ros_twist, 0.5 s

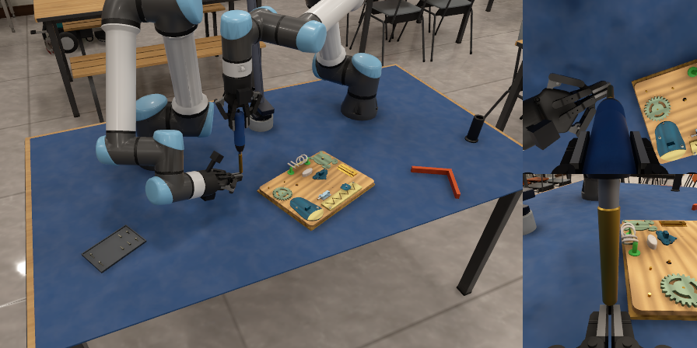R 363 -241 83, -32 88 -35, 94 34 0, 2. L 355 -220 276, 0 0 -100, 1 100 0, 32. Camera 1337 -579 925, -71 31 -63, 40 92 1

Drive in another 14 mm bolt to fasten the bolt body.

right_twist: {linear: {x: 0.000, y: 0.000, z: 0.000}, angular: {x: 0.00, y: 0.00, z: 0.00}}
right_gripper: {position: 0.000}
left_twist: {linear: {x: 0.003, y: 0.002, z: 0.000}, angular: {x: 0.00, y: 0.01, z: 0.47}}
left_gripper: {position: 0.000}
